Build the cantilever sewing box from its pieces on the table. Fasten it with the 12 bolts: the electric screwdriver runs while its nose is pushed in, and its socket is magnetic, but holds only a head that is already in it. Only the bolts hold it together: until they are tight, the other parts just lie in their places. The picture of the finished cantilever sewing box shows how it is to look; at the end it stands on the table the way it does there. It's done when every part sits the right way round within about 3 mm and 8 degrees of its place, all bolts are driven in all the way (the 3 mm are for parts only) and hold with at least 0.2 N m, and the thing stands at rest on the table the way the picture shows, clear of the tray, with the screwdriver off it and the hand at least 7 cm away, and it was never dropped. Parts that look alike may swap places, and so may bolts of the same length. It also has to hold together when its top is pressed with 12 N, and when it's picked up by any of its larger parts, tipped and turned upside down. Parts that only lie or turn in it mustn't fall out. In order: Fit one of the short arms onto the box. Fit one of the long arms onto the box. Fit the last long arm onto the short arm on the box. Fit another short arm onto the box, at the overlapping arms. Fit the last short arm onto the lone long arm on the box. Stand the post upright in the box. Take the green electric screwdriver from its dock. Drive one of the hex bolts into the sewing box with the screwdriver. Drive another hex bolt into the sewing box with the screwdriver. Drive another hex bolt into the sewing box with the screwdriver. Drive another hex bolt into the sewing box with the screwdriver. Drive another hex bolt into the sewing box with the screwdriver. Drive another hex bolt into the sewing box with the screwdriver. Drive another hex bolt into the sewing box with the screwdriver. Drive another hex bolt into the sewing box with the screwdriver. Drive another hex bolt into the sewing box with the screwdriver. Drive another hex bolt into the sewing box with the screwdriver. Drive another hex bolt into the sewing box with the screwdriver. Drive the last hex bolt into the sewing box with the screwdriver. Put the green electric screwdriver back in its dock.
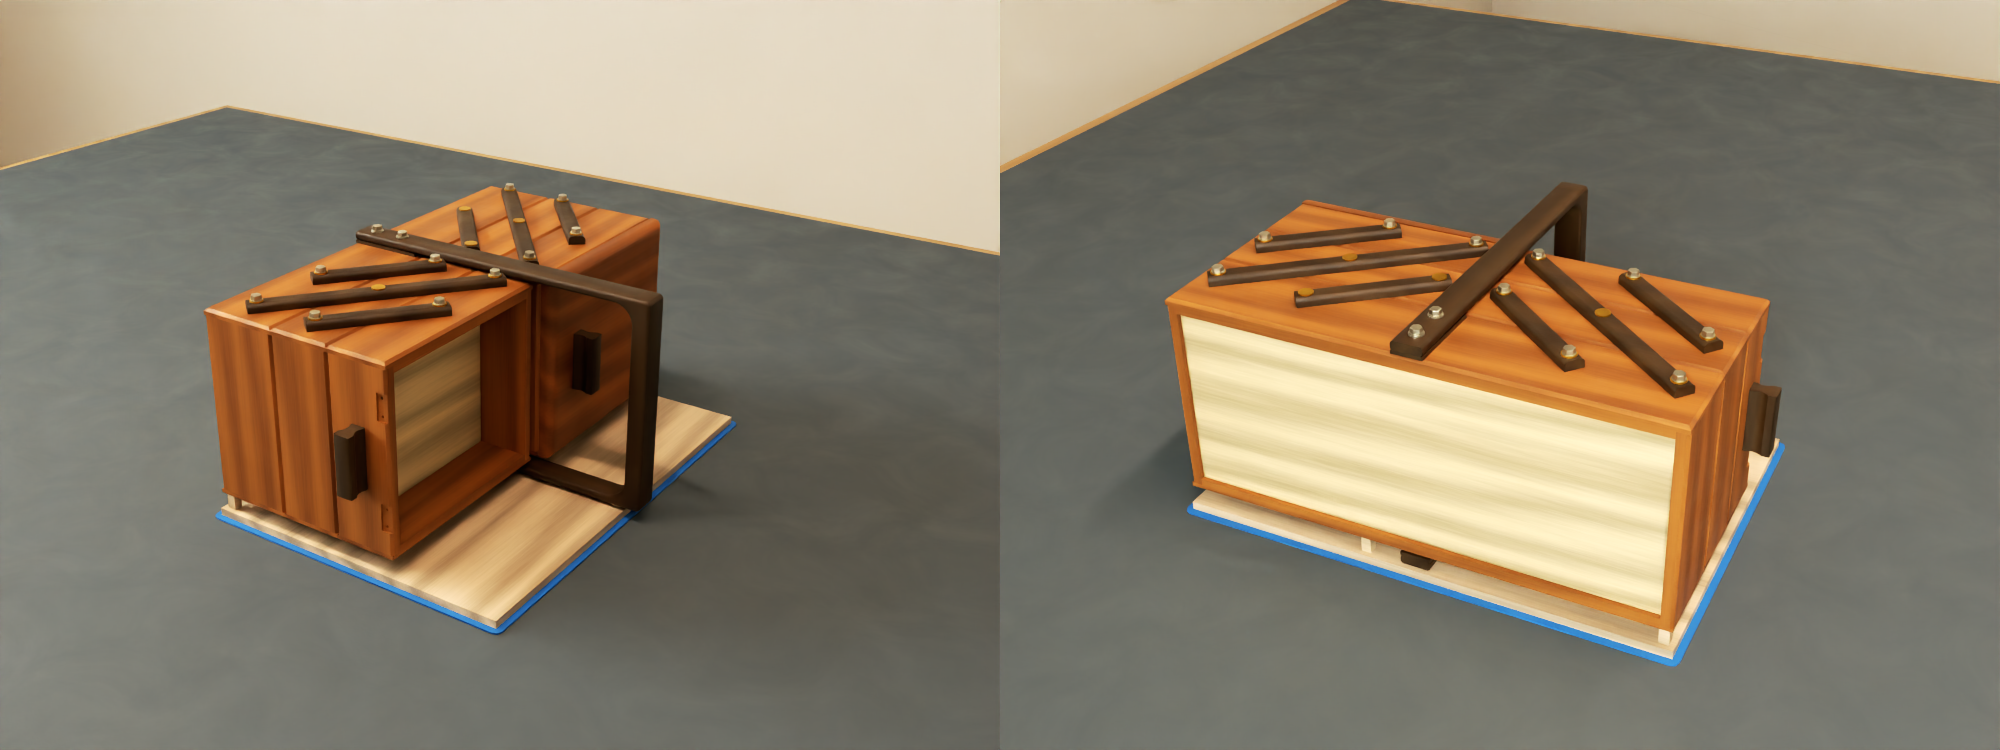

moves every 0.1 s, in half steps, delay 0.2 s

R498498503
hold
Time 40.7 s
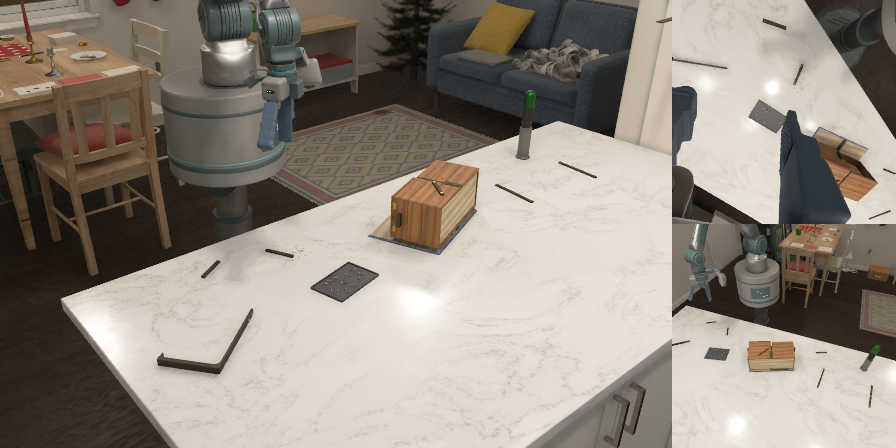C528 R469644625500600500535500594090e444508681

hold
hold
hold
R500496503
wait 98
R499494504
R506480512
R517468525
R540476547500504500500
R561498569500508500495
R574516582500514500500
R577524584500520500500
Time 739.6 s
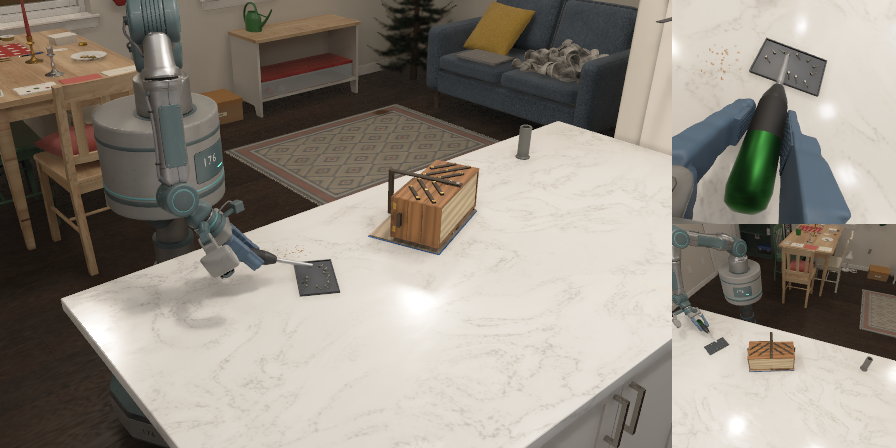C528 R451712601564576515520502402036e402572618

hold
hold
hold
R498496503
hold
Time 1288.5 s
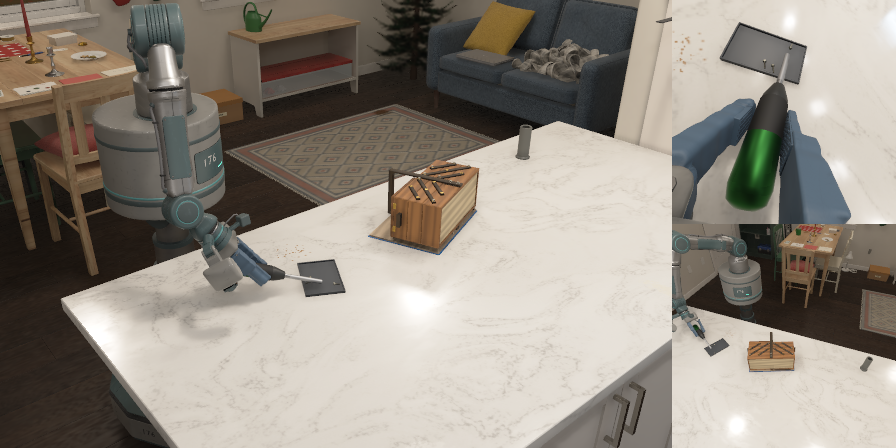C528 R457716589563577513520500402036e406578617

hold
hold
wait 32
R505498504
R516502505
R525506506
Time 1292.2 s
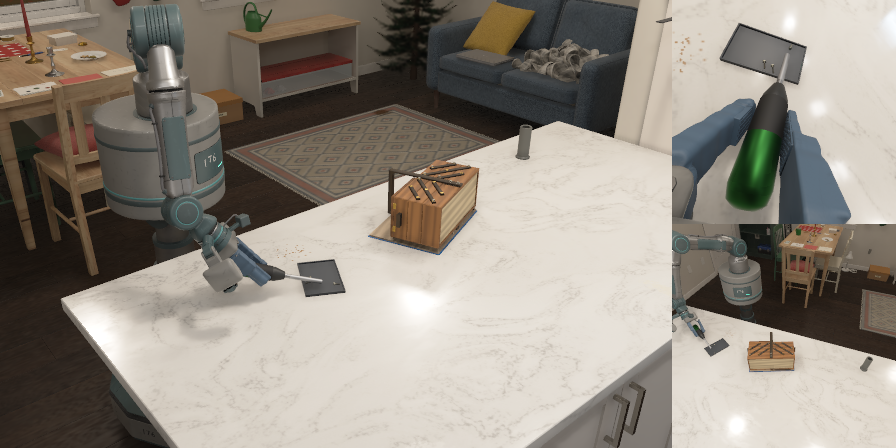C528 R457716589563576513519501402036e406579617

R525508506
R521504505
R515500506
R514496505
R512496507
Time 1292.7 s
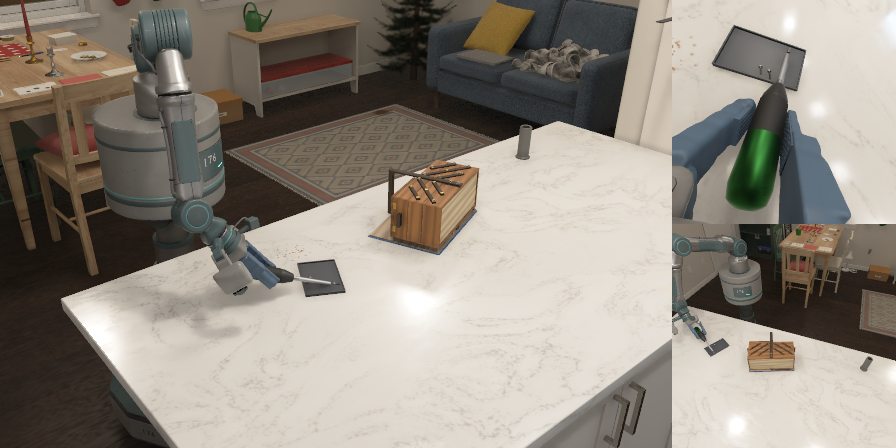C528 R463718590564576513520501402036e410581617

R509496504
hold
hold
hold
hold
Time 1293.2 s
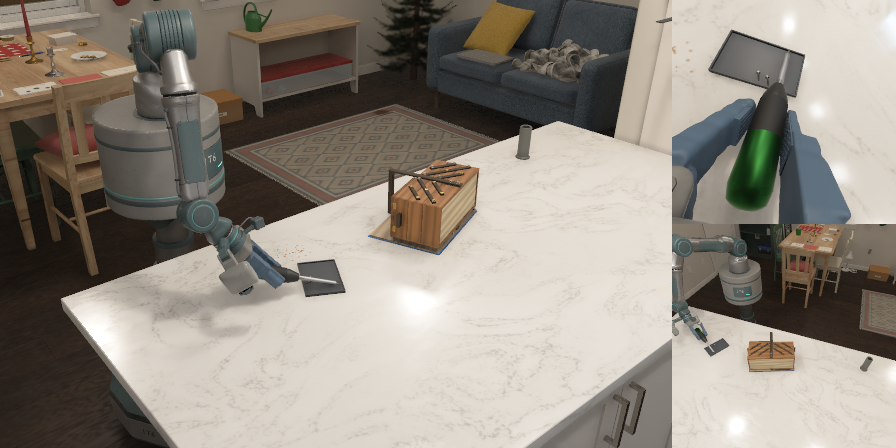C528 R465718590564576513520501402036e411581618

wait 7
R500494507
R498494509
hold
hold
R499498502
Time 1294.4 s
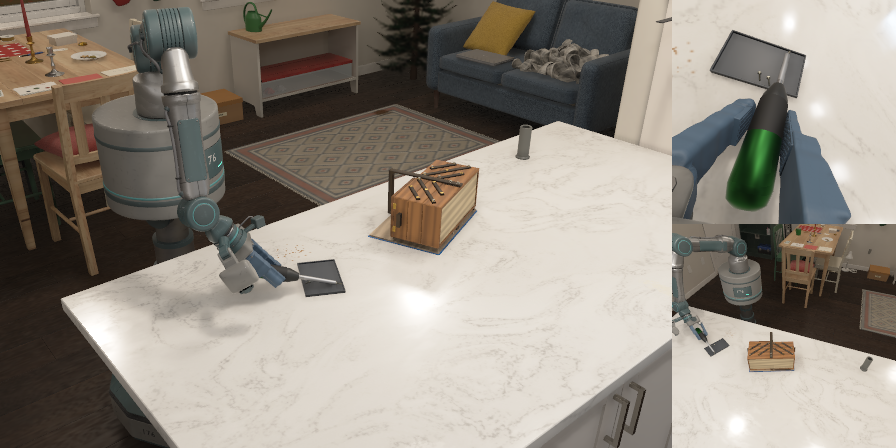C528 R465718591563576513520501402036e412581618

hold
hold
hold
hold
hold
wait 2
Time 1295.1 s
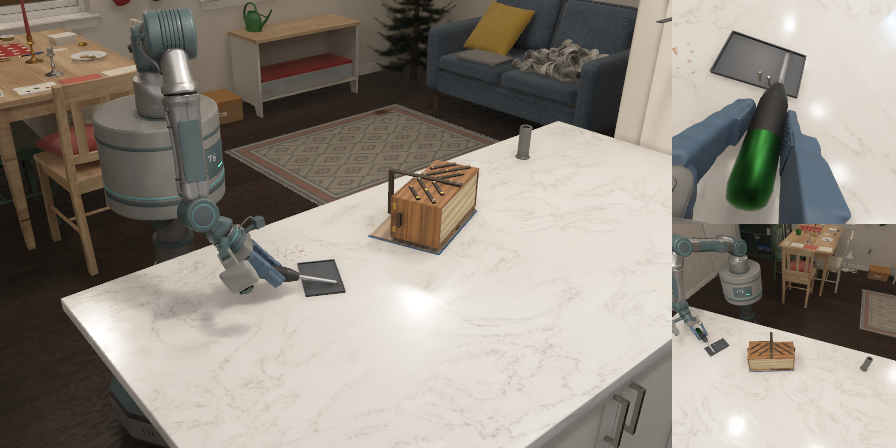C528 R465718591564576513520501402036e412581618

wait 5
R492486501
R484478498
R474474495
R465480494
R462486492
R466490492
R478494496
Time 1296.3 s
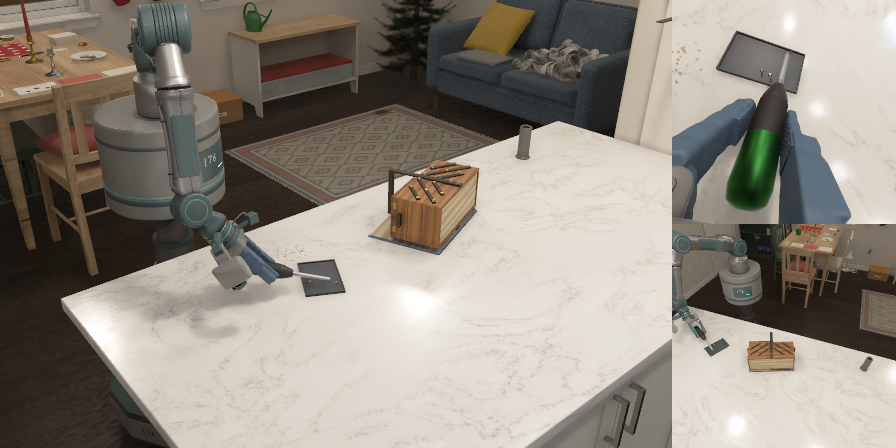C528 R460714589563576513519500402036e407577617

hold
hold
hold
hold
hold
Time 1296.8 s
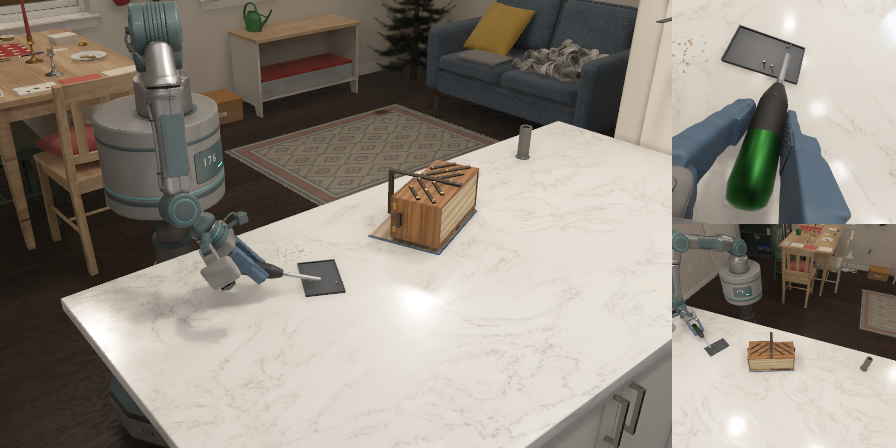C528 R456714588563576513520501402036e405577617

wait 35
R500486503503500500500
R503476502508500499500
R507476500519498501500
R511486498528496506500
R515490493533494512500
R519488491531492518500
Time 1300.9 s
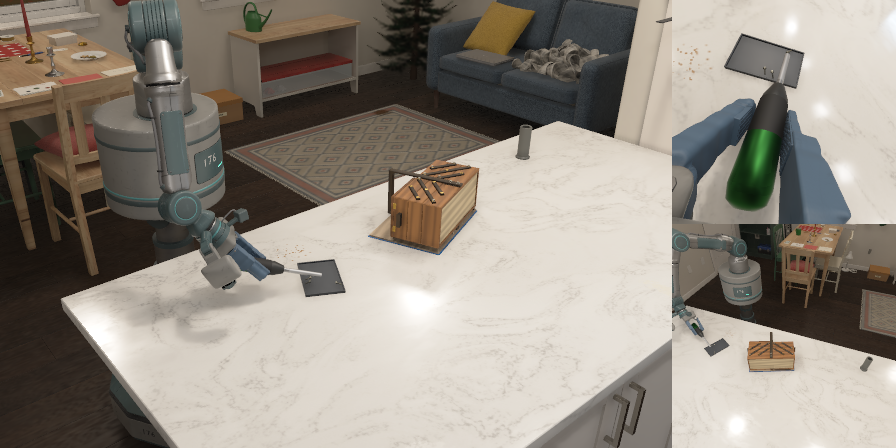C528 R458711588563575520520509403036e405578617

R520478490525492526500
R524472491522490534500
R530462492518490540500
R535456496511490545500
R542448501502492551500
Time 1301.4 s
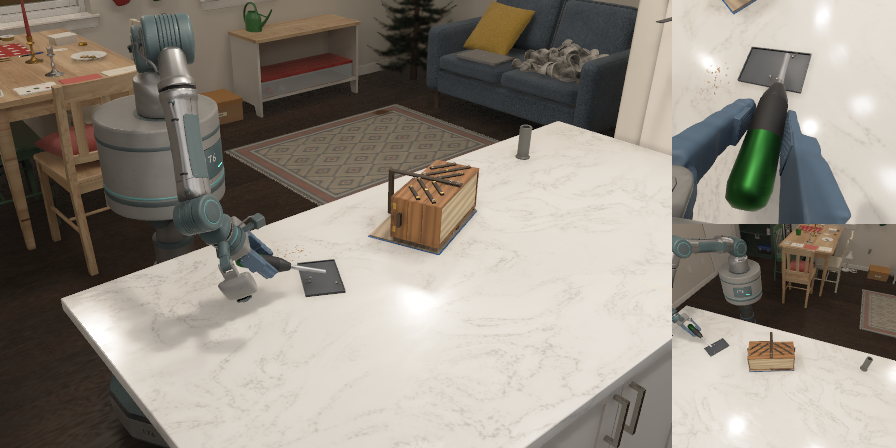C528 R463707585543579543522537410036e414585618

R548444505496494556500
R552442513490496557500
R555444523485498558500
R556446531479498556500
R558450535473500554500
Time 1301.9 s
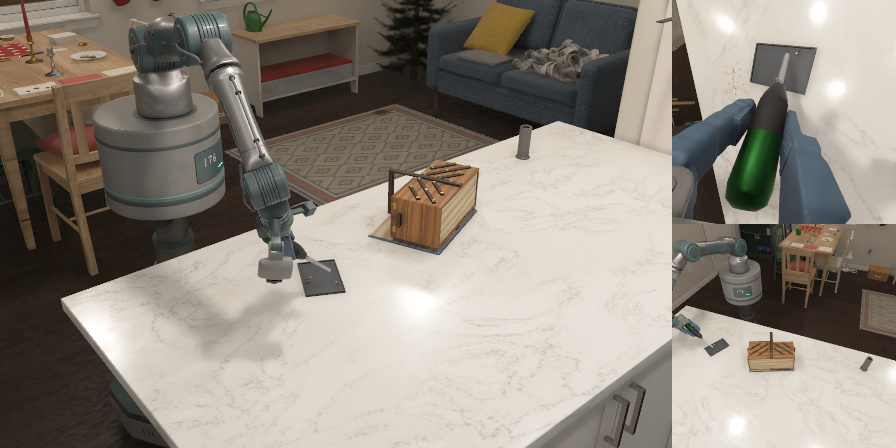C528 R474696586500590543507543410036e433584628

R559458541469502549500
R557466547467502545500
R551476549468502541500
R543482546471500533500
R530496537478500523500
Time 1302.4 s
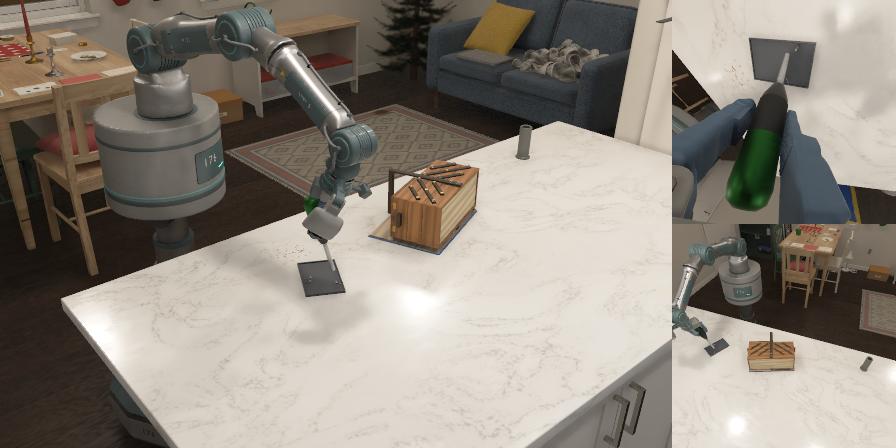C528 R489686595460590519491517402036e453587643

R518508526485500514500
R508512516492502507500
R501504508
hold
hold
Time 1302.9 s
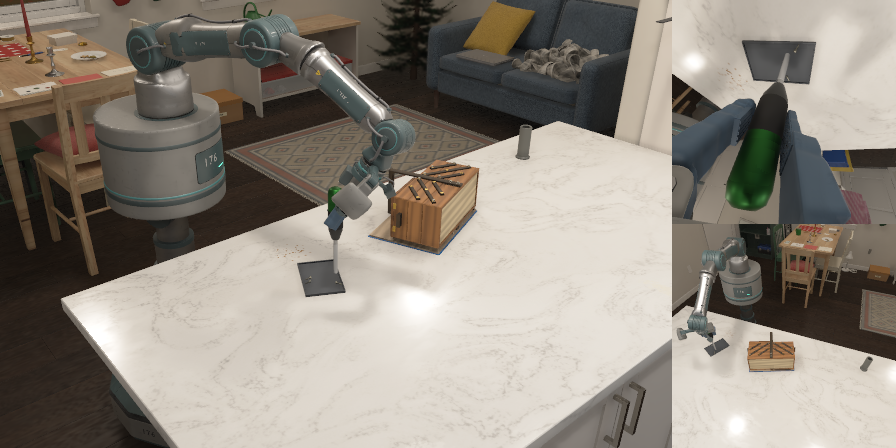C528 R495687601446584506489500401036e460592650

hold
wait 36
R497498500
R499504494
R498508489
R498512486
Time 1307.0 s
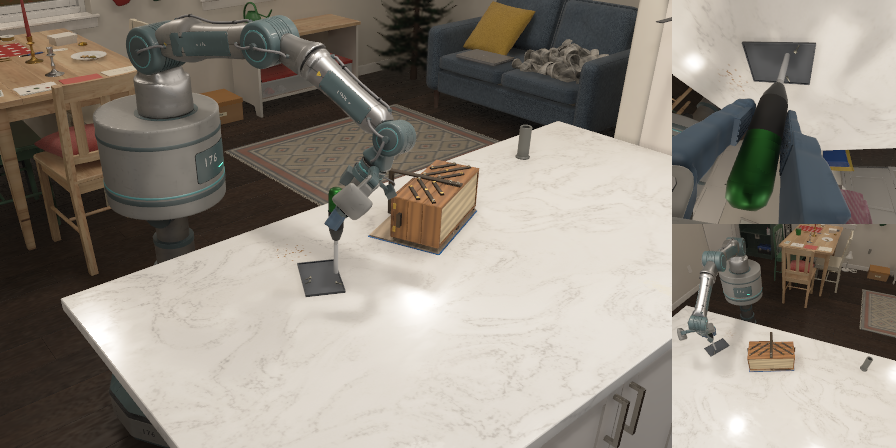C528 R495687601447584506489501401036e460594649

R497512490
R497512498
R499508502
hold
hold
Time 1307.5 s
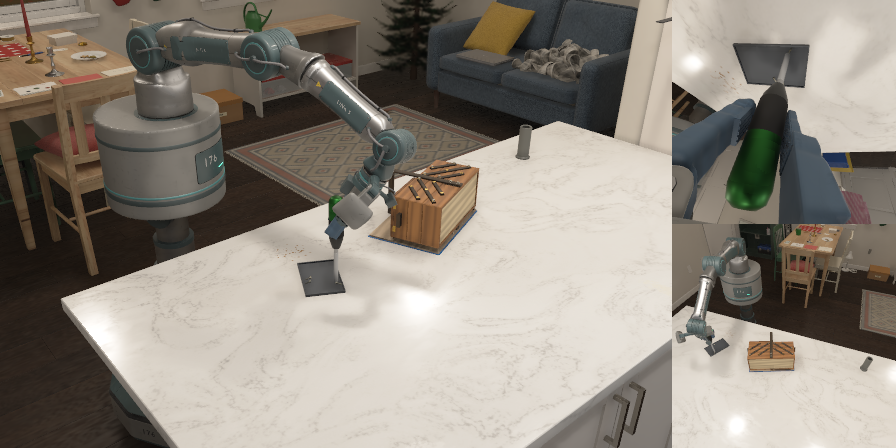C528 R495691598447584507489501401036e460600648

hold
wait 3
R498498503500494500500
R497496500500488500500
R497496498500478500500
R498496496498470499500
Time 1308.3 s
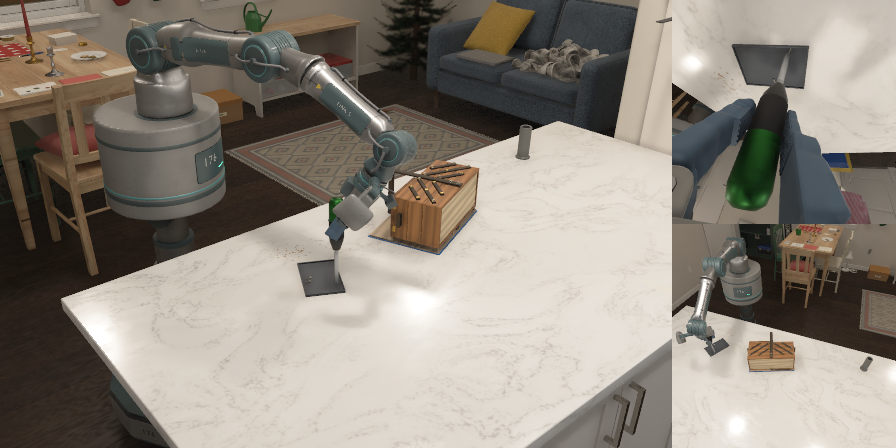C528 R495691598446584505491501400036e460599648

R500496497498462499500
R502496497498458499500
R502496497500456500500
R502496497500458500500
R501496498500462500500
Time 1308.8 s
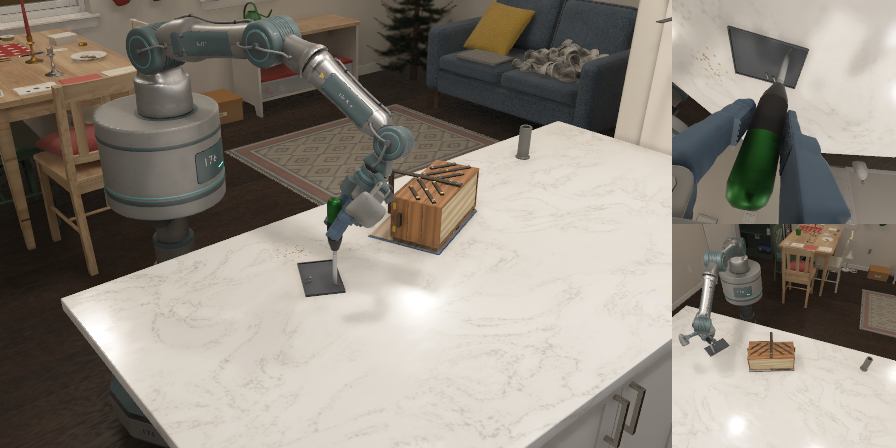C528 R496691596448584489521501402036e461589653

R503496500500468500500
R502496501500476500500
hold
hold
hold
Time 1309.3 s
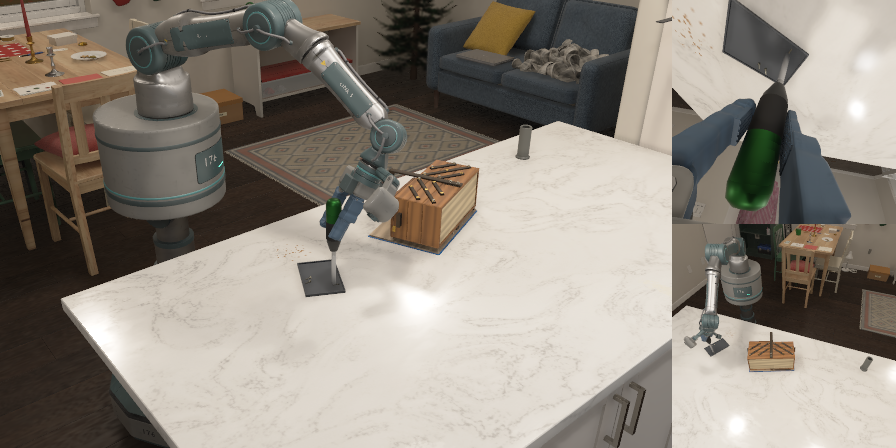C528 R497691595453584475548501412036e461583656

hold
hold
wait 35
R494490501500500497500
R488478499502502494500
R475472494508504486500
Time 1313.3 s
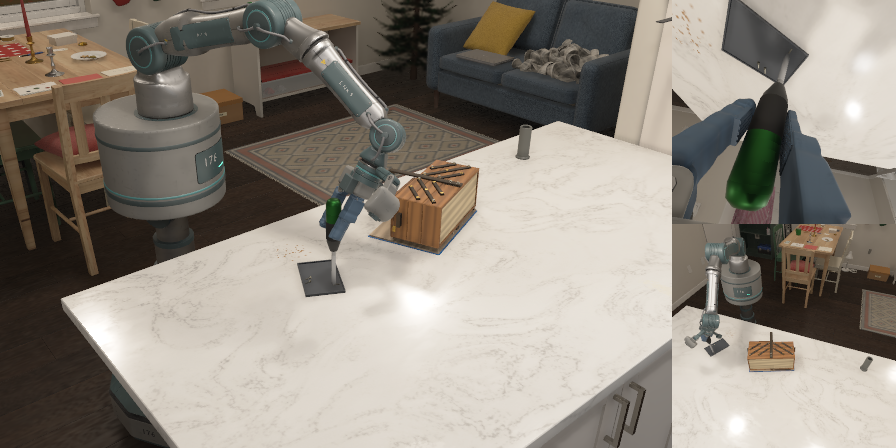C528 R496691595453585475548501412036e461582656

R458480486515508473500
R440494481518510461500
R426506476523512452500
R421514479525514449500
R425522484523514448500
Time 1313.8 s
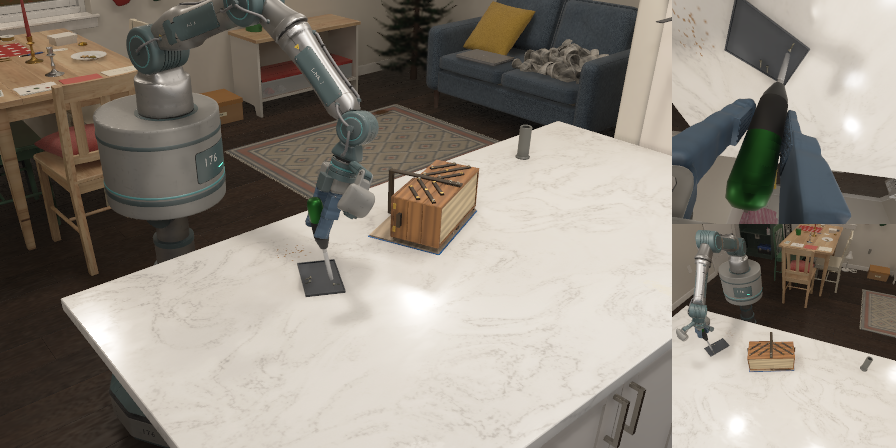C528 R485690591475596488542500409036e447565648

R434528489519514450500
R443526490516512455500
R450524493514510461500
R455522497512508467500
R460524500511508468500
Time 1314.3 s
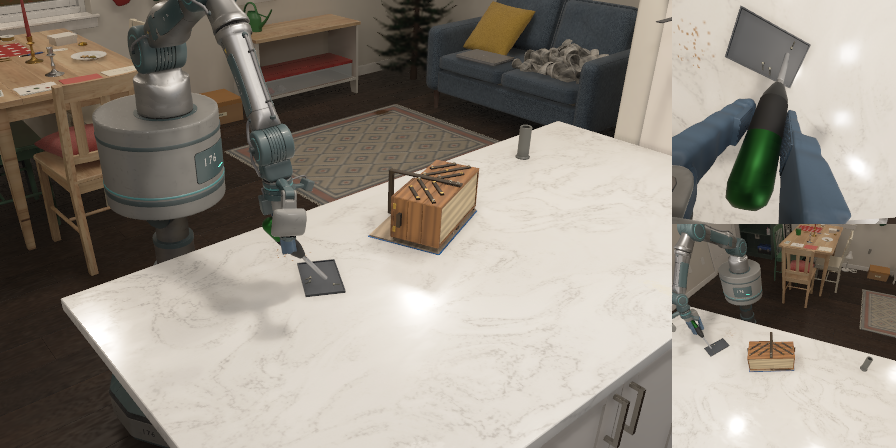C528 R469697588515599505532500405036e427559635

R463526503509508467500
R465530504510508465500
R465534504510508463500
R465536504510510463500
R468538506508510462500
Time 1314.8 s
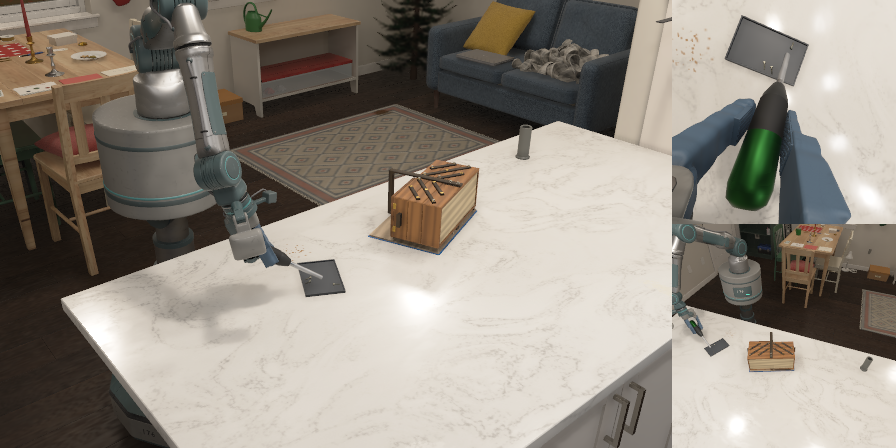C528 R460705587543589511525500403036e413565625

R478538506506508468500
R495538506504504478500
R505528506501502488500
R507512508
hold
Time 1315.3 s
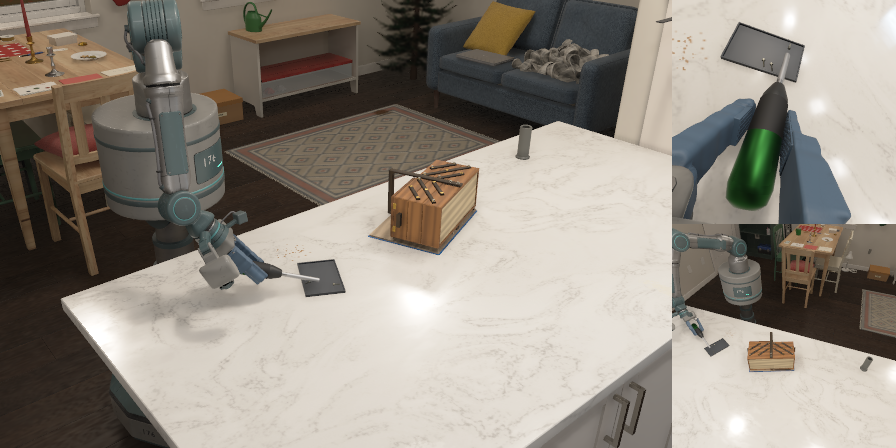C528 R456715588563576512519500402036e405578617

R499494502
hold
hold
hold
hold
hold
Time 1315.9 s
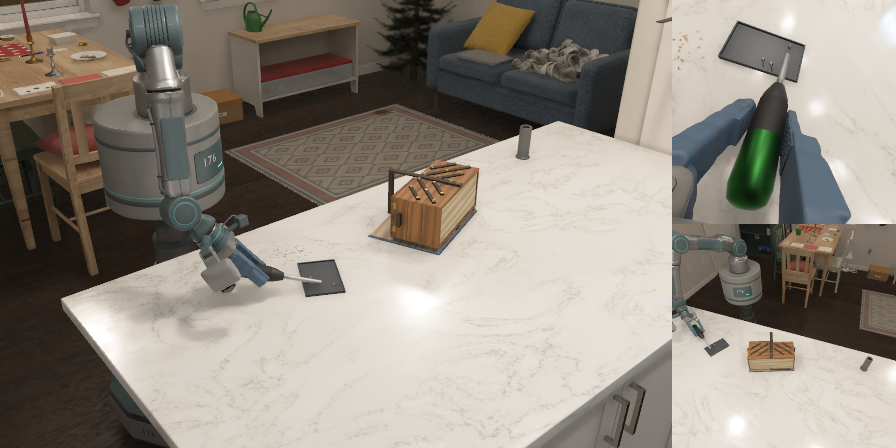C528 R457716588564576512519500402036e405579616

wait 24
R500496503
R511500505
R521506508
R527508510
R524506508
R520502507
R517498507
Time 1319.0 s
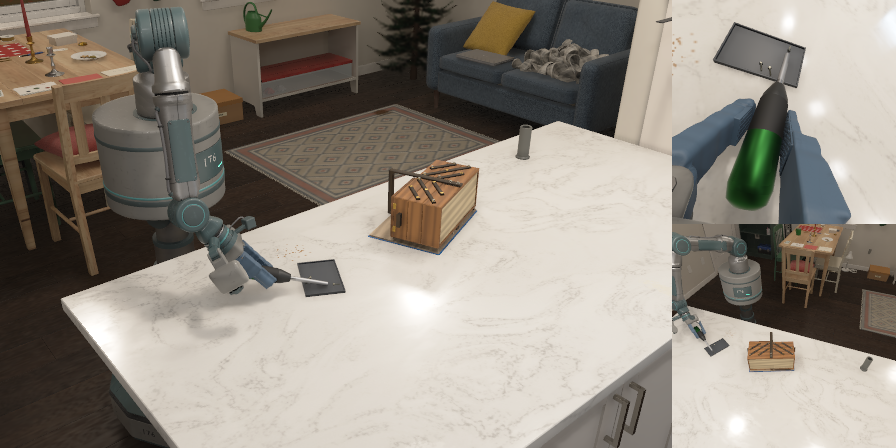C528 R462718589564576512519500402036e409581617

R515496506
R512496504
R508496503
hold
hold
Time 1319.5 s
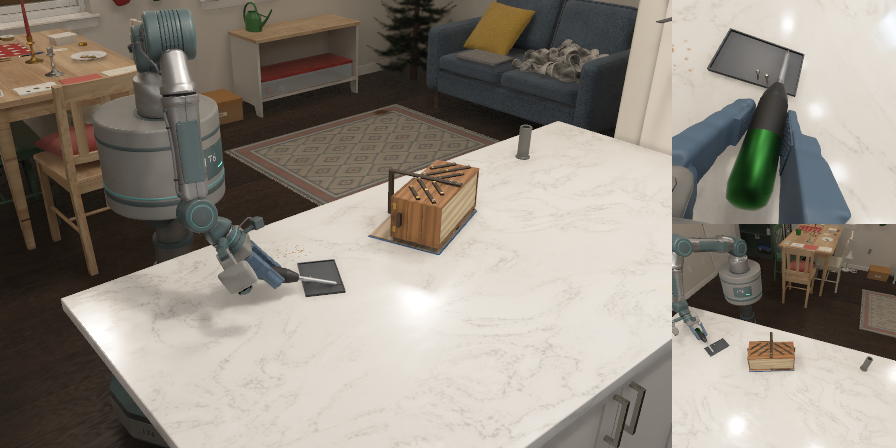C528 R465718590564576512519500402036e411581617

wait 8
R500498503
hold
R500500503
R502500504
hold
R504500505
